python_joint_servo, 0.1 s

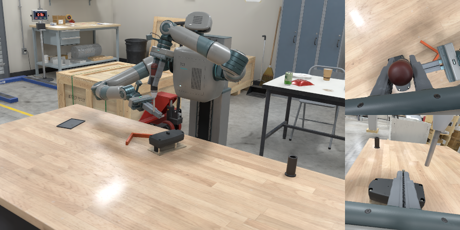R joints 58 38 -68 121 -103 27 -8, 538 83 163, 17 96 -24, 98 -18 0, 2. L joints 106 29 -73 106 -85 100 -122, 595 87 334, 30 -11 -95, -35 -94 0, 33. Torso joints 583. Camera 1917 1129 730, -78 -54 -31, -58 81 3
right.servo_j([1.019, 0.657, -1.190, 2.112, -1.797, 0.475, -0.140])
right.gripper.move(0.002)
left.servo_j([1.858, 0.512, -1.269, 1.844, -1.484, 1.750, -2.132])
left.gripper.move(0.033)
torso.move(0.583)

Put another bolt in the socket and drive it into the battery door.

right.servo_j([0.982, 0.705, -1.166, 2.136, -1.676, 0.370, -0.265])
right.gripper.move(0.000)
left.servo_j([1.975, 0.496, -1.277, 1.830, -1.377, 1.767, -2.098])
left.gripper.move(0.015)
torso.move(0.582)
